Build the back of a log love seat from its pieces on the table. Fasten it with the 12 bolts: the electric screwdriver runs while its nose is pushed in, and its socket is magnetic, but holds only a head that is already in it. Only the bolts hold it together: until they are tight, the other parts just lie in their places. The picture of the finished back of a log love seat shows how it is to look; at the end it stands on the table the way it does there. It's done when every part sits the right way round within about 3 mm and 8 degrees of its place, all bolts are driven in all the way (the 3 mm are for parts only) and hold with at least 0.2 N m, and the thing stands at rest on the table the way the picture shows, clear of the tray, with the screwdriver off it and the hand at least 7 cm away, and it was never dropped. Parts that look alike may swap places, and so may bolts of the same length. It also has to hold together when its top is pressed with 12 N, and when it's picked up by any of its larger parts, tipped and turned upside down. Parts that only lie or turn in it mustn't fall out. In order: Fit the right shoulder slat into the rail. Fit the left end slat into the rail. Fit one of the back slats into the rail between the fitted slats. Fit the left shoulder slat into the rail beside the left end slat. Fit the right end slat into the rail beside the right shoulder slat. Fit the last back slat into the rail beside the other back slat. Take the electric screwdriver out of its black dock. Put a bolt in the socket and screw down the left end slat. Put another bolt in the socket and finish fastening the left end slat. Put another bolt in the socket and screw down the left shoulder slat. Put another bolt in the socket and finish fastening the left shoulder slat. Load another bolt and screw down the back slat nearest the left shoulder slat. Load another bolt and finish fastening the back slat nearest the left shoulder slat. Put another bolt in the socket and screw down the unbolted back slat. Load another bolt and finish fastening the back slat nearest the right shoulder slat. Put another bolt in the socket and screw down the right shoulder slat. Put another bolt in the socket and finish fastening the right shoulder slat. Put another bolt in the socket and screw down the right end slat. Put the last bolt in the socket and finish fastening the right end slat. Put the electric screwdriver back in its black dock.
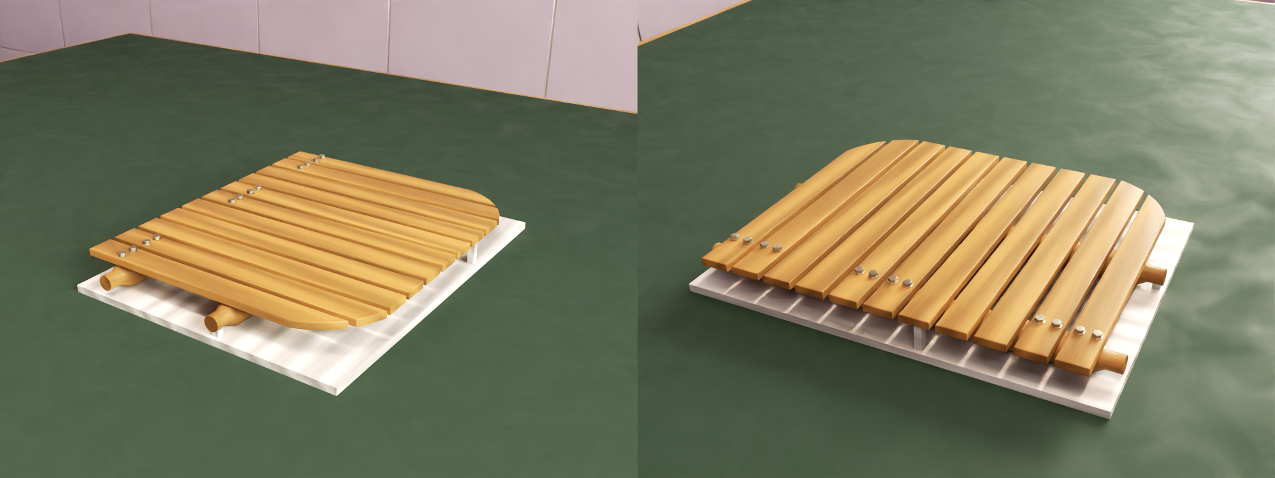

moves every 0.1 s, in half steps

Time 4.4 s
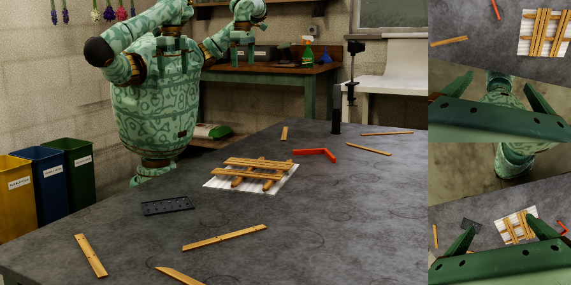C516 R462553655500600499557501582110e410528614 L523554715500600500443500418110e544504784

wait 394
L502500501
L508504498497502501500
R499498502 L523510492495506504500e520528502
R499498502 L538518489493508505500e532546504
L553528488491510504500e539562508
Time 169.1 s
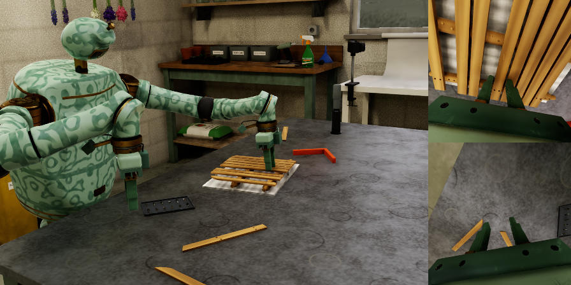C516 R446608506500600500473500596042e378571489 L540632633507600497541500591027e488590688

R519508506498496499504 L499476502
R541516512500494500500 L499456502
R561524518500492500497 L499440502
R579532522500488500500 L500444500
R592538524500486500500 L501458498
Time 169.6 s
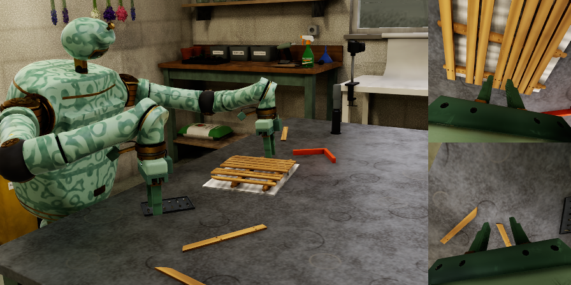C516 R461614509499600500466500594043e390574493 L540621633508600496541500591027e489584688

R598540526498486499500 L501478498
R597540527498486499500 L498490499
R588534527499486497500 L497498501
R577528526499488497504
R556520518499492497500
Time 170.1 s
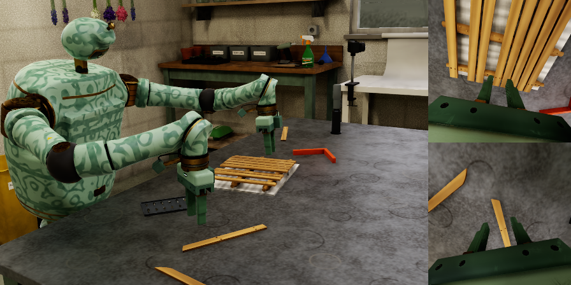C516 R484623516499600500455500589047e412581505 L541619633507600497541500591027e490582687

R534512513499496497497
R517504507499498497500e513512517
R505500503
hold
hold
hold
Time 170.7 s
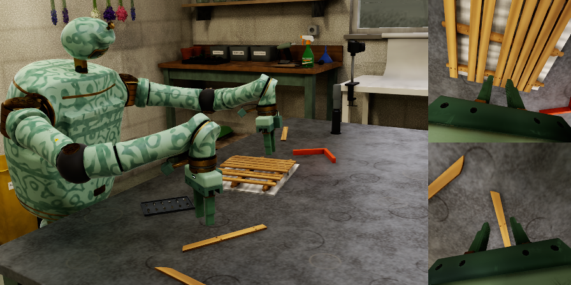C516 R487624517500600500454500589044e416583510 L541619633507600496541500591027e490582687

hold
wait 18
R500502500500500500496
R499508502
R499520502500500500496
R496534502
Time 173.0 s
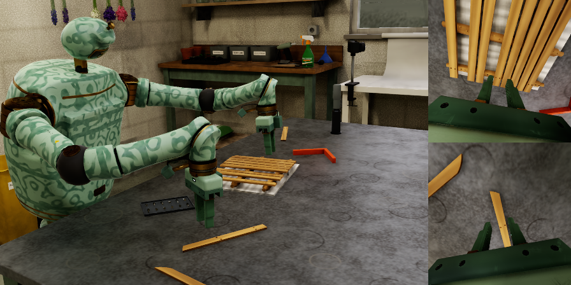C516 R487627517500600500454500589036e416584510 L541619633507600496541500591027e490582687

R496546502500500500497
R495548502
R497544501
R497536501
R497526501
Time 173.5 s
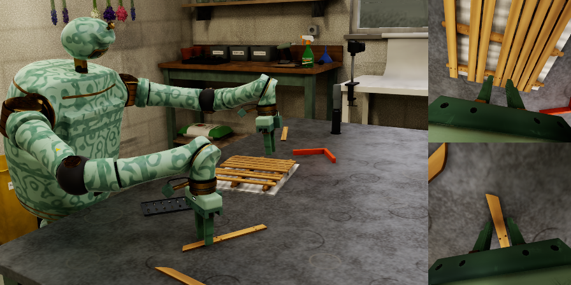C516 R486639517500600500454500589033e415590511 L541619633507600496541500591027e490582687

R498516499
R500508500
hold
hold
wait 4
R500498500500500500485
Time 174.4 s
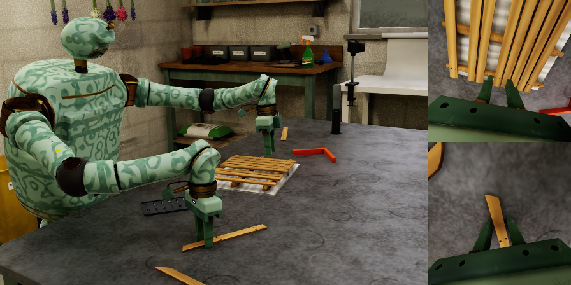C516 R486640517500600499454501589033e414591511 L541619633507600496541500591027e490582687

hold
hold
R499498502
hold
R499498502501498498496
hold
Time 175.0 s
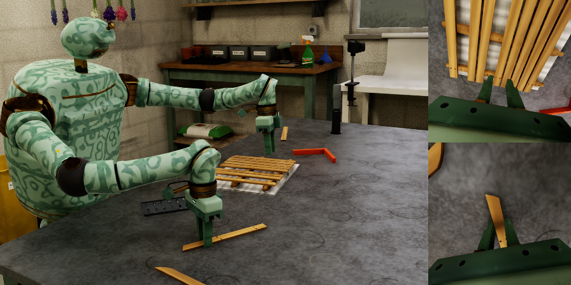C516 R486640517500600500453500588021e414591511 L541619633507600496541500591027e490582687

R498498499500500500500
hold
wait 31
R499496502
R499488502
R497474501 L497498501500500500506
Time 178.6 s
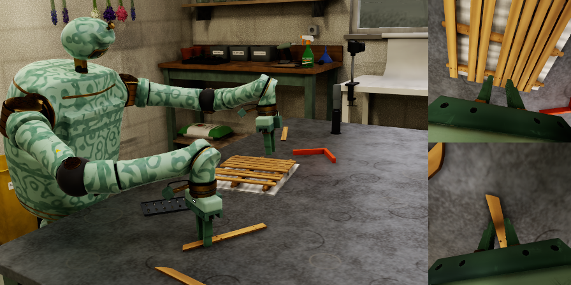C516 R486639517500600499453500589021e414591511 L541619633507600496541500591027e490582687

R496450502503504499500 L496498500497498501500
R498430508505510498500 L492496498495494502500
R497422521514524496500 L482492492487486506500
R496426535522540494500 L469488482477474512504
R496432548533556494500 L451484470465460521500
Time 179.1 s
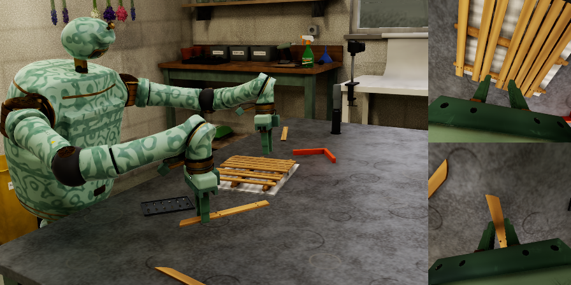C516 R486625520503600506465496593021e413583507 L538618631504599490534508594037e489582690

R496440560542566494500 L438480463457452531504
R495442566548570500500 L430478461455448539500
R495442570553572505500 L428474461456446546500
R495442570556570511500 L428472461457448552500
R492444567558568515500 L431470463460450555500
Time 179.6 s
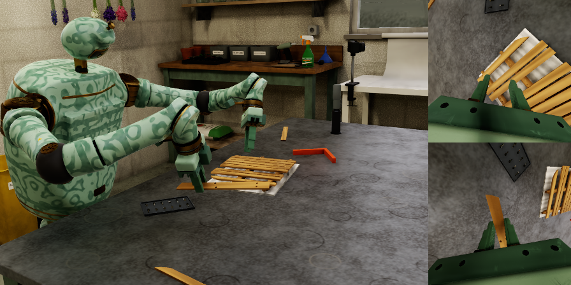C516 R485608538518590541528456585021e407580502 L520612621485585450477547586041e485587702

R492442567560564520500 L431470463461454561500
R492440567562560524500 L428468464464460564505
R492440567564556529500 L430466465466464568500
R490438566565554532500 L432464466469468572497
R490436566567548536500 L432464466468474576500
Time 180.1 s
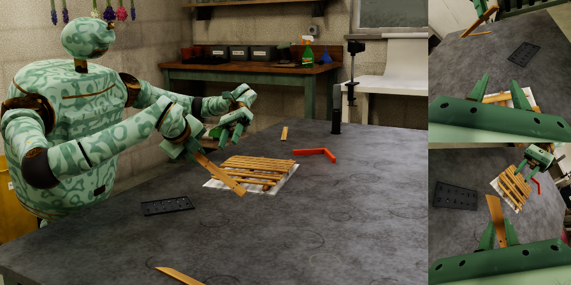C516 R483593554530564570573437526021e400581498 L502604612469552420425538554044e478594712

R493438565568542538500 L433464464470480577500
R494438563570536542500 L431468459473486577500e475540507
R492440560571532545500 L430470449475490573500
R491438557572526548500 L432476441480496560500
R491438557569520548500 L440484436486500545500
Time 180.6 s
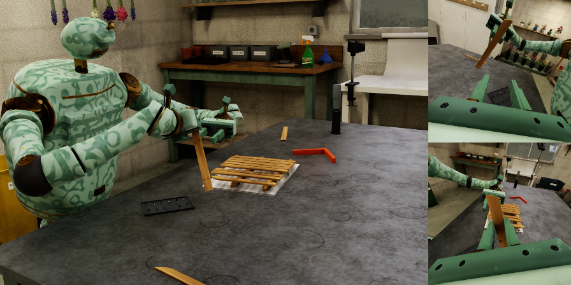C516 R481578570538528588591473470021e396585497 L484596600460509409408493539043e472605712

R493442553565514544500 L453492441491500527500
R494452547556510539500 L468496452495500513500
R495464534542506528500 L480498466
R495476520525502517500 L490498481
R498488508512500507500 L495498493
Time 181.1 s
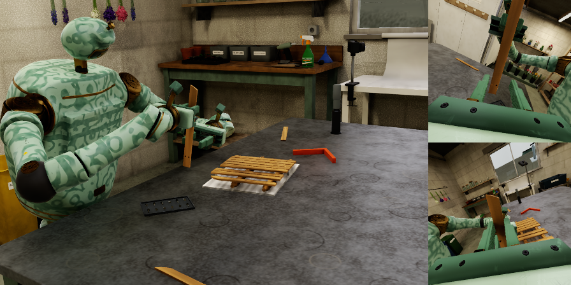C516 R479567581540501591590516460021e397589498 L477595588459500409410482540043e473611704

hold
hold
R499498502
hold
hold
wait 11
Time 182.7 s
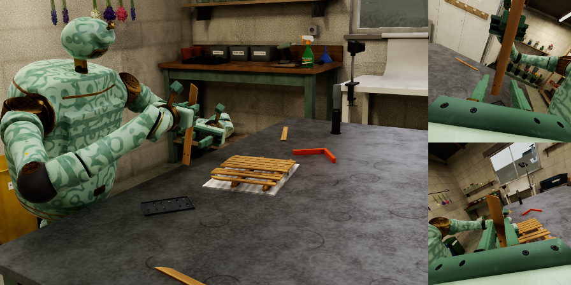C516 R479566581540500592590518460021e397589499 L476595588460500409410482540043e473611704

L498498499500500500494
L499498497
L497500494500502500495
L493502489497502501500e504500489
L488502481497502501500
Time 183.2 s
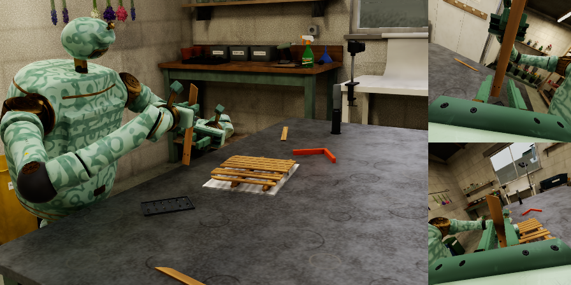C516 R480566581540500592590518460021e397589499 L476596586459499409411482541032e473611703

L490500478497502501500
L490500478498502499497
L493498484500500500507
L495498493500500500500
hold
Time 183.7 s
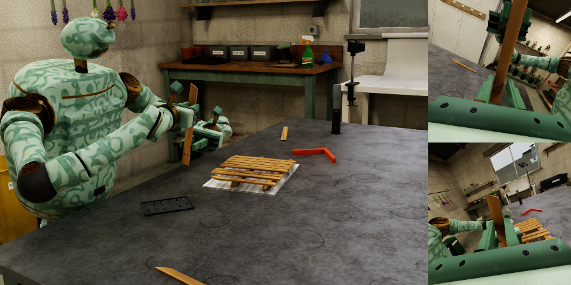C516 R479566581540500592590517460021e397589499 L474596582458498409411483542029e474612699

L500500500
L500498500500500500491
hold
hold
L497500501500500500495
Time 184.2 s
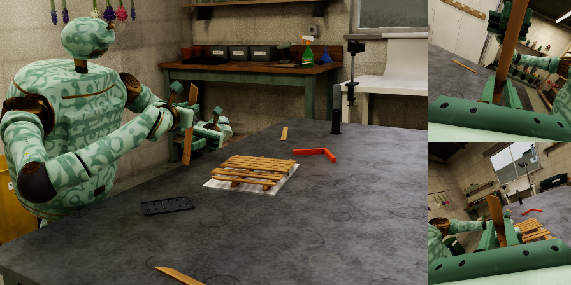C516 R479566581540500592590518460021e397589499 L474596582458498409411483542021e474612699

hold
hold
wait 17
R500500500500500500520
hold
R497500501500500500503 L500498500
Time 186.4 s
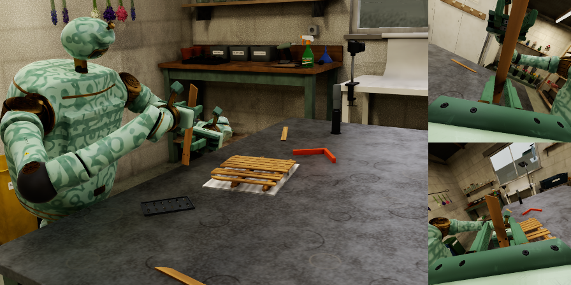C516 R480566581540500592590518461042e397589499 L474596582457498410411483542020e474612699

R497498501
R498498496
R493498484499500497500
R483498465
R475500451493500489500
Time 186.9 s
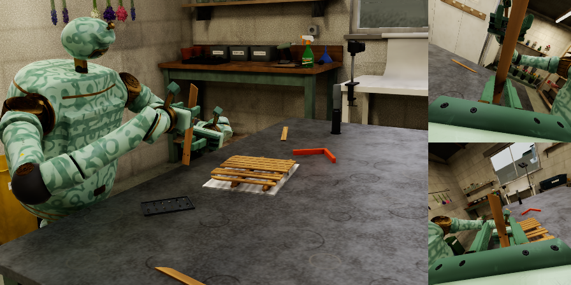C516 R477566576540500591590516460042e394590498 L474596582457498410411483542020e474612698

R470504439482500478500
R473510443469498462500
R477516455456494443500 L502500501500500496500
R483520465447490431500 L510504506503500486500
R485522469443488426500 L522510510508498474500
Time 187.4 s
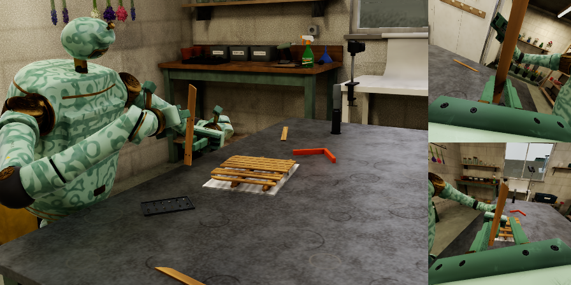C516 R472570563540514591587461468042e386590495 L475597583458503409410488542020e474611699

R485522469441484425500 L533518514513500457500
R485522469441480425500 L546524519518504439500
R486524467440476427500 L558528524523508428500
R486526467442472428500 L563530527525514424500
R485524469444468429500 L564532529529520424500
